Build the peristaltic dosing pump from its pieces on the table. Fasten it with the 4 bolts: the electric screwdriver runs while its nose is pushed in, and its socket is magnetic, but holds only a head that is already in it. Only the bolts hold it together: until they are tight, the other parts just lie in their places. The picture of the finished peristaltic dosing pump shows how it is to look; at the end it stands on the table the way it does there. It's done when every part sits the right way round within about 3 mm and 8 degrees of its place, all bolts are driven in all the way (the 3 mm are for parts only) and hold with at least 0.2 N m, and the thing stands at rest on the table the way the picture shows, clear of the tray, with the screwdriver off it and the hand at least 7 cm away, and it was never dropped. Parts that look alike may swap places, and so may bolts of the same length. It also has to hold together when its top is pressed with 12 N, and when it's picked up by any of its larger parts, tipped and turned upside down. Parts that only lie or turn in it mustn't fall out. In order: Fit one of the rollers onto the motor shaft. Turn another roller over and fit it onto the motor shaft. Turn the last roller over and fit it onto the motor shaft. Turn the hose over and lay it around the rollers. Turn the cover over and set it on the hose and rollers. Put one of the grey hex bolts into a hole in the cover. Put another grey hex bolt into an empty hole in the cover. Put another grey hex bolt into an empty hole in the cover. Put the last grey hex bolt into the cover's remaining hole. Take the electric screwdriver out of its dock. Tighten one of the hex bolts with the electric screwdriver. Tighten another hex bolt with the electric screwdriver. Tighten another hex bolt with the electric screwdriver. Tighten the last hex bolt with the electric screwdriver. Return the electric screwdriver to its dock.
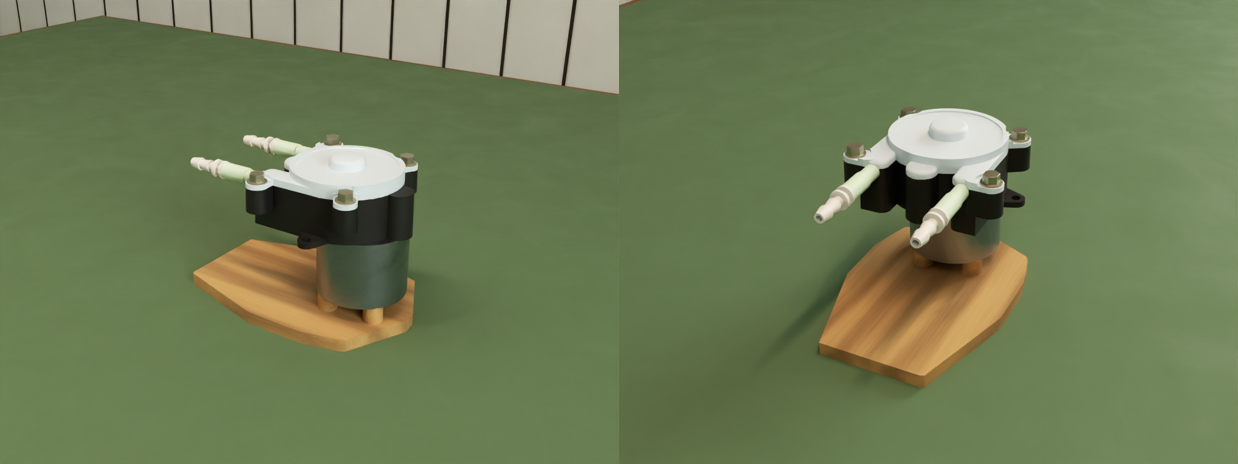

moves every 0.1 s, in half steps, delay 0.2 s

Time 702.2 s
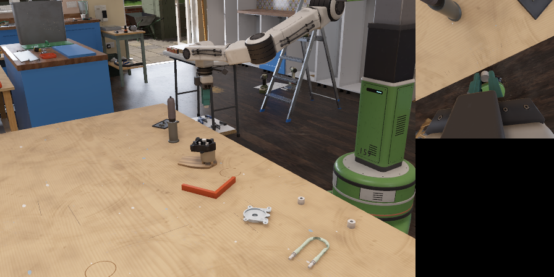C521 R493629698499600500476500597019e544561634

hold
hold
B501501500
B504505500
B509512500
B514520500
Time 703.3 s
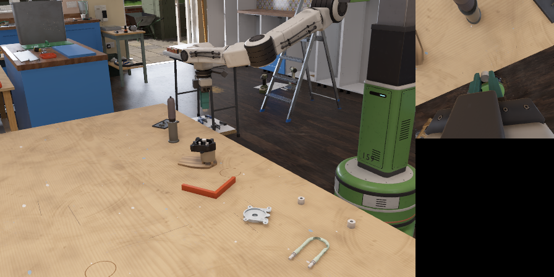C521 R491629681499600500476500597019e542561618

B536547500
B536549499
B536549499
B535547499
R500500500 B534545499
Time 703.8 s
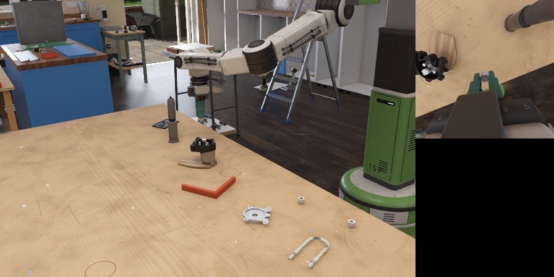C521 R487629652499600500477500597019e538561588

B531542499
B528537500
B524532500
B519526499
B515519500
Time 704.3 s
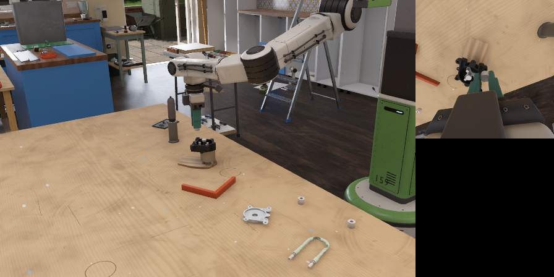C521 R483629621499600500477500597019e535561558

B509512500
hold
hold
hold
hold
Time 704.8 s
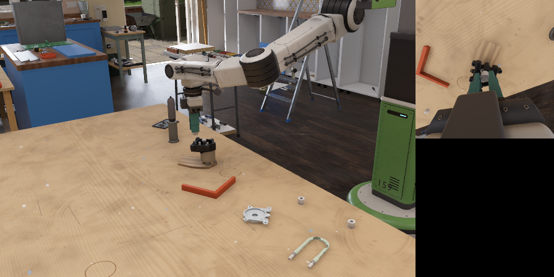C521 R482629613499600500477500597019e533561547

hold
hold
hold
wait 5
R507502497500498500500
R512504494500496500500
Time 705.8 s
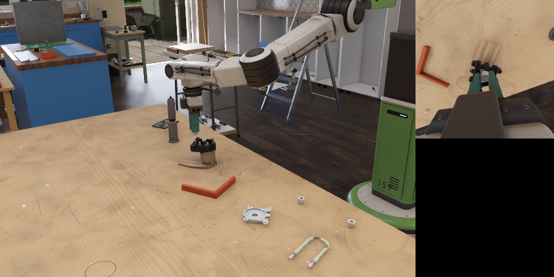C521 R482629613499600500477500597019e533561547

R516510494500494500500
R518514496
R512514497500498500500
R505512496
hold
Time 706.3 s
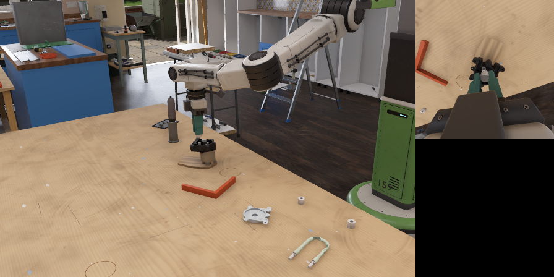C521 R486632611499600500474500597019e535562546

hold
hold
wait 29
R498504499500498500500
R498508499
R498510499
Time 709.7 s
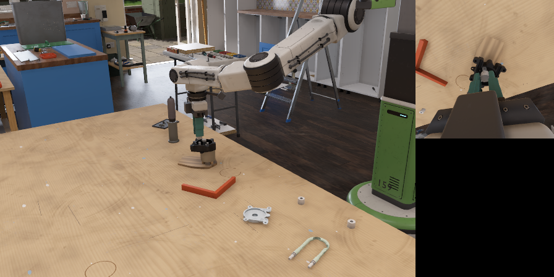C521 R486633611499600500474500596019e536563545

R500512500
R503512500
R504510501
R502506501
R500504500
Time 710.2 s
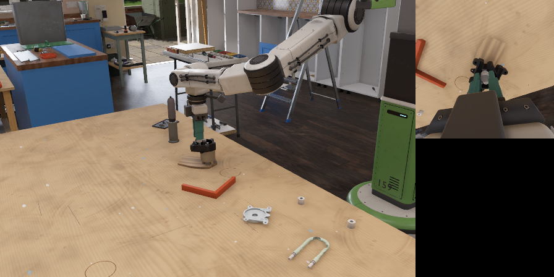C521 R486636611499600500473500596019e536565546

hold
R503500500
hold
hold
R503498502
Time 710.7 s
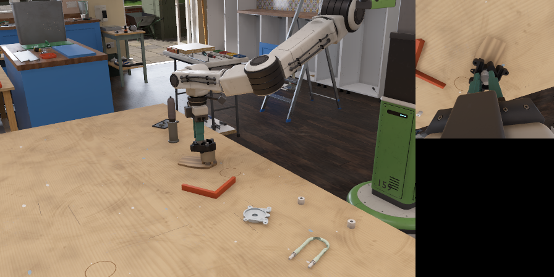C521 R486637611499600500473500596019e537565546

R502498504
hold
R500498503
R499500502
R500500500
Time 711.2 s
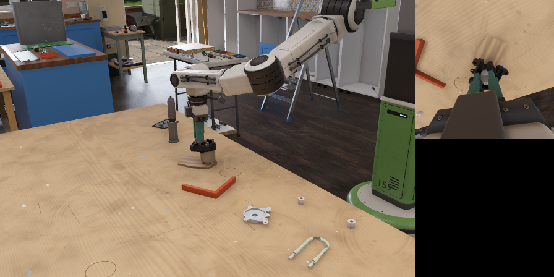C521 R486637611499600500473500596019e537565546

hold
hold
R500504500
R500506500
R500510500
R500510500
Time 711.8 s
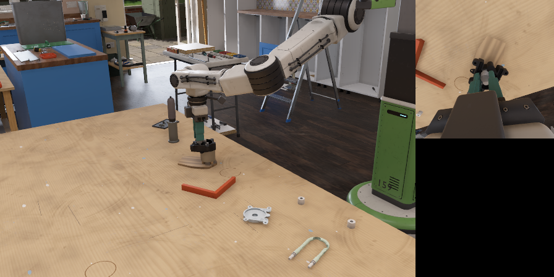C521 R486637611499600500473500596019e537566546

R500510500
R500508500
R500506500
hold
hold
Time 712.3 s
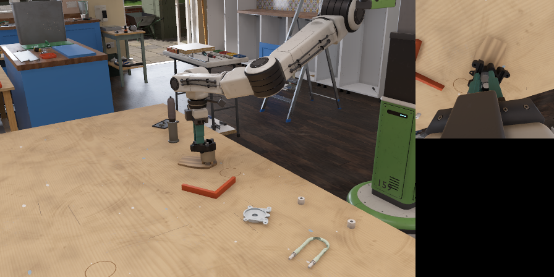C521 R486640611499600500473500596019e537567547

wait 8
R500500500500500500515
R500500500500500500507
hold
hold
hold
hold
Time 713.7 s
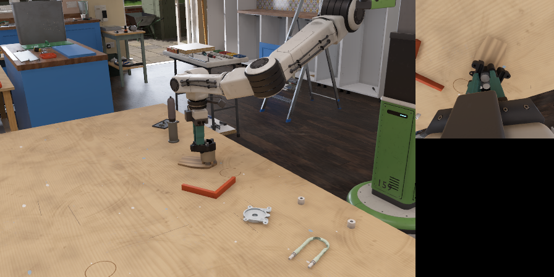C521 R486640611499600500473500596029e537567547

hold
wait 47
R502494501
R502488501e495488496
R505476494
R516464482
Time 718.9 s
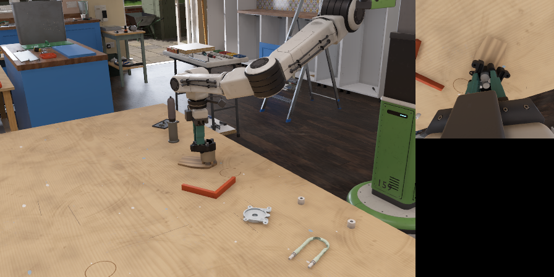C521 R486640611499600500473500596026e537567547

R532462466500500500507
R549468449
R562476434e558484433
R566484429
R566492429
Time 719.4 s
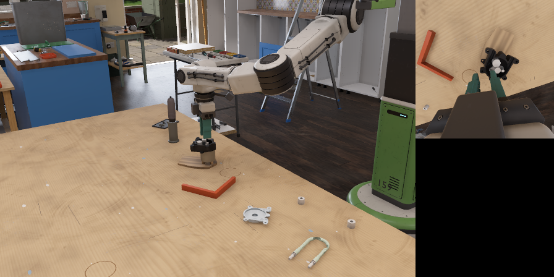C521 R492632604499600500473500596026e542563538

R566496429e578488440
R565498426
R565500426
R562502424
R557502418e592478458
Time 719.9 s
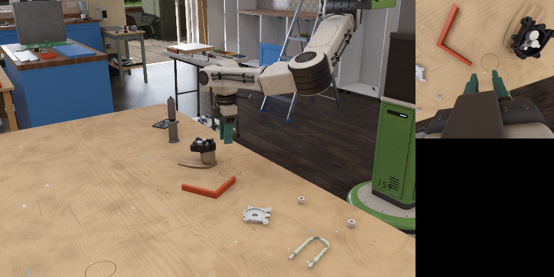C521 R510630585499600500473499596033e562560521

R551504411
R547508408
R549510412
R555510416e592478482
R565514426
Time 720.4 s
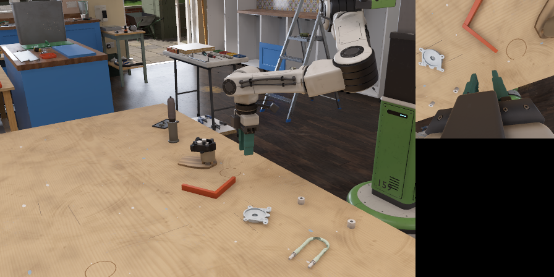C521 R526631560499600500473500596033e588556511

R573518437
R578524450
R577530462498500499500
R564528472e564492507
R544520483
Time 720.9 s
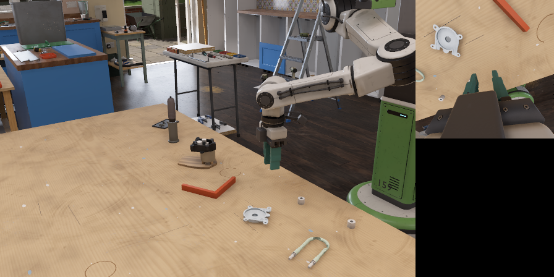C521 R545636543499600500473500596033e614552509

R524512490
hold
hold
hold
hold
hold
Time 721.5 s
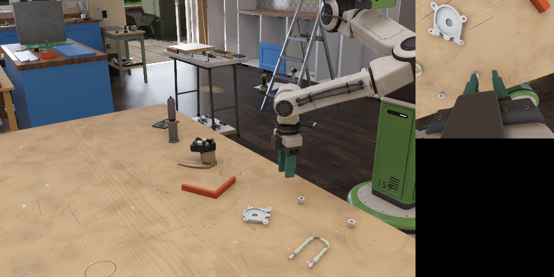C521 R553640540500600500473500596033e624551510

R502500501
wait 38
R500500500498502499500
R502502497496506495500
R506506495492514487500
R510512490488528476500
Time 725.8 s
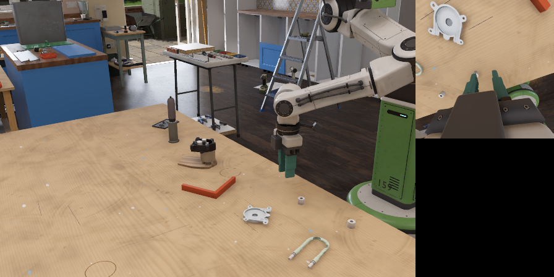C521 R553641540500600499473501596033e624551510

R514516488483538466500
R518520486482542460500
R518520486483542458500
R519520487486542455500
R521520488488540452500
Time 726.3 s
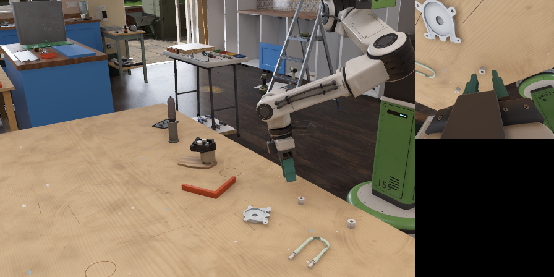C521 R556644537522596485502515599033e605549508

R521520491492540450500
R520520492495536449500
R519520491497534449500e410528536
R516518492497528453500
R511514495497520466500
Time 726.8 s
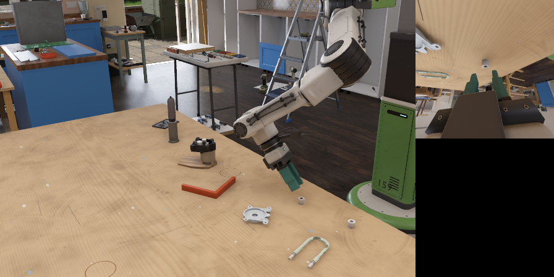C521 R561650534551578463544513589033e579553512

R506510499500512480500
R503504500501504491500
hold
hold
hold
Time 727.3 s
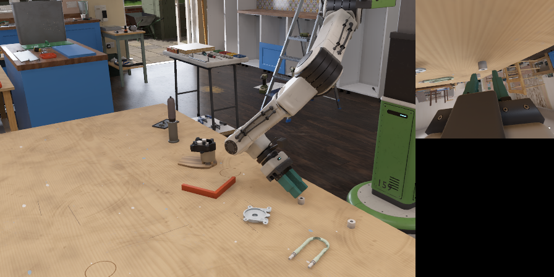C521 R564653533563562453560500580033e567558518

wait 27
R500504500
R500512500
R498520499500498500500
R498524499
R499522502500498500500
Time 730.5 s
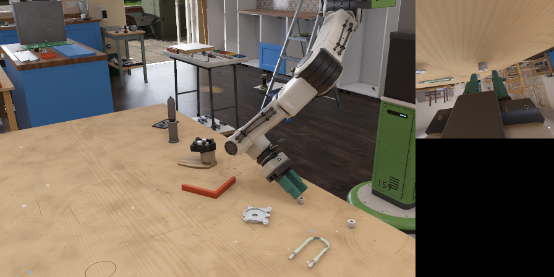C521 R564654533563562454559500581033e567559519

R499514502
R500506500
hold
R500500500500500500466
hold
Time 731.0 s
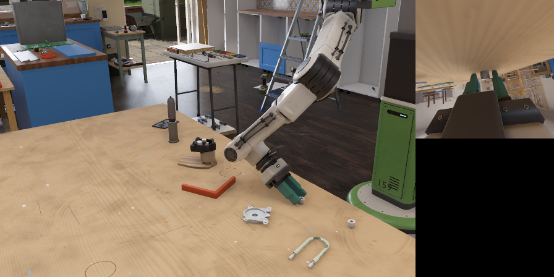C521 R563659533564562454558500581033e567562520

hold
hold
hold
hold
hold
hold
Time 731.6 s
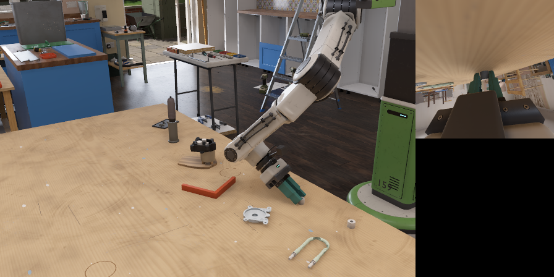C521 R563659533564562454558500581020e567563520

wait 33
R502496501498500503500
R502494501496498505500
R500494500490492510500
R500494500484488518500
R502494501480486525500
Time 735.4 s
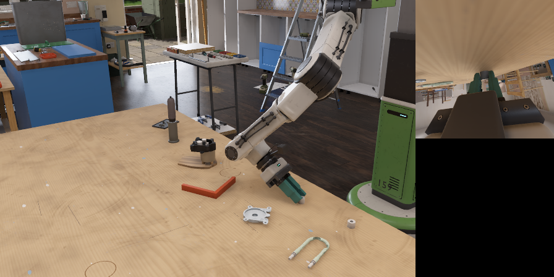C521 R564658533563562454558502582019e567562520

R502494501479484526500
R502496501479484526500e511494491
R502496501479482526500
R500498503479482529500
R502498501481482530500
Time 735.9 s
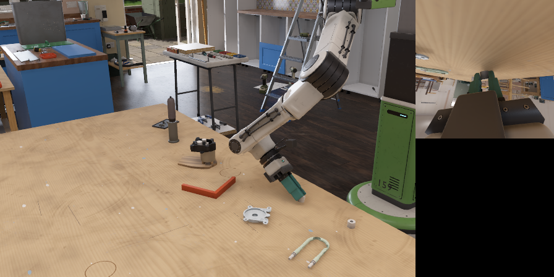C521 R564657533555567450541530586019e571561518

R502498501482482529500
R500498500482482529500
R499498502482480529500
R502498501483480530500
R502498501483480530500e522500494
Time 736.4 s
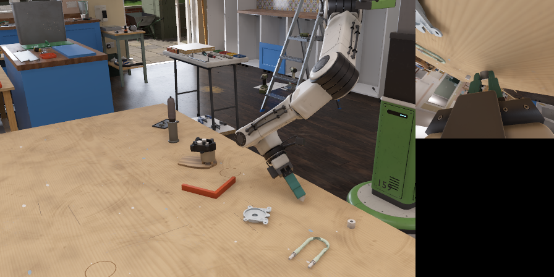C521 R564657533546571447518551584019e576561516

R502498501485482531500
R502500501486480529500
R502500501486480529500
R502500501488480531500
R502500501488480531500
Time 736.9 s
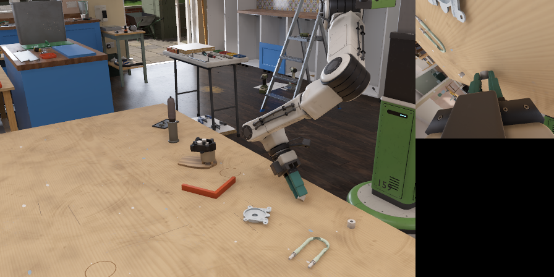C521 R564657533535575443483564575019e583562514

R500500500489478532500
R499502502489478532500
R500502500489480532500
R500502500492480531500e530508499
R500500500492478531500
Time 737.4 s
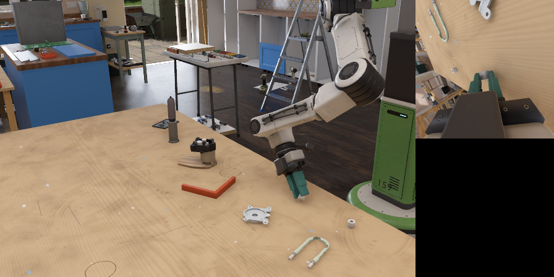C521 R564657534525577441454563563019e592565514

R499500502492478531500
R500500503494478533500
R502500501494478533500
R500500500497480532500
R499502502497480532500
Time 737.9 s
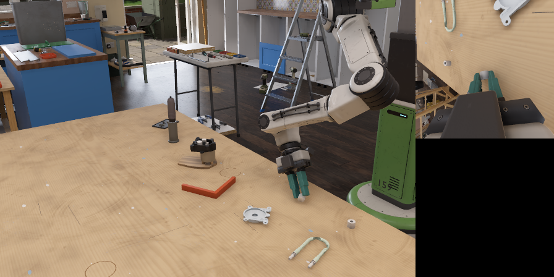C521 R564657534514578440426549546019e602569514

R500502503497478532500
R500504503498478533500
R500504500498478533500e543510512
R500504500499478532500
R499504502501480530500
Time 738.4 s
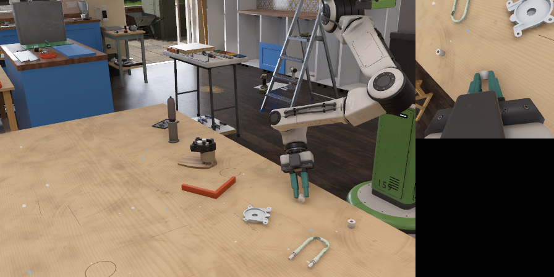C521 R564658534502579439406522526019e614573516

R500504500501484526500
R500504500500488517500
R500506500500494510514
hold
R500500500
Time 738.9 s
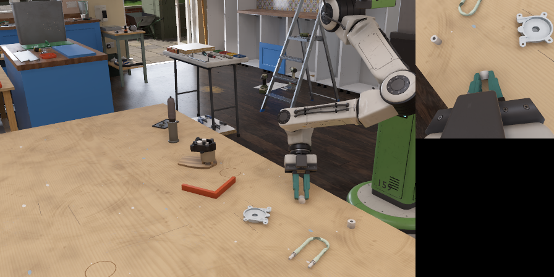C521 R564659534493578438401501512019e624575520

hold
hold
hold
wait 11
R500498500503498500500
R500498500507498500500
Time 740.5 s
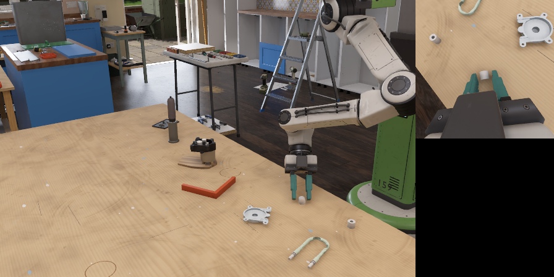C521 R564660534493578438401500512033e624576520

R500498500514500498500
R500500500524502498500
R500500500532500496500
R501500498536500494500
R500500500538500495500e516458484
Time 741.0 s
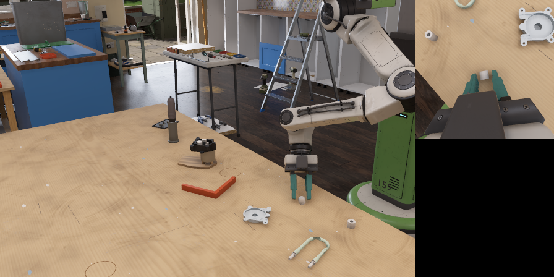C521 R564659534494586449401500511033e627573519

R500500500540500496500
R500500500541500495500
R500498497541500495500
R500498497540500496500
R500498497540500496500
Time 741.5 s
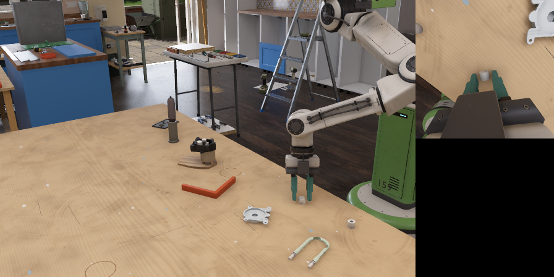C521 R564660534499598482401501511033e632563516

R500500497540500496500
R500498497538500495500
R500498497538500495500
R498498499540500496500
R500500500540500496500
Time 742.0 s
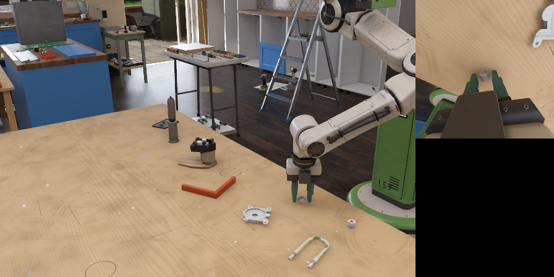C521 R564659533503598518401501512033e634560516

R502500501540500496500
R500500500538500495500
R500500500538500495500
R500500500538502495500
R500498500538500495500
